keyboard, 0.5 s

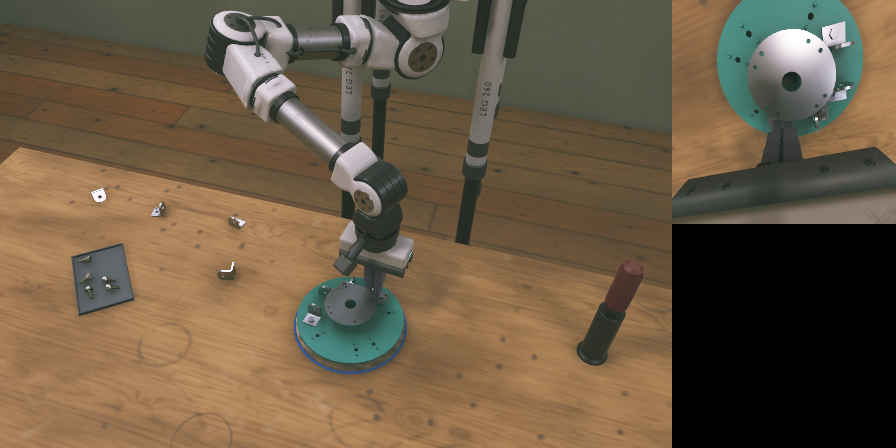R 57 819 681, 0 100 0, -91 0 41, 2. Base. Camera 869, -1 70 71, 100 1 0

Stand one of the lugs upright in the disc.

> d1 f3 x2
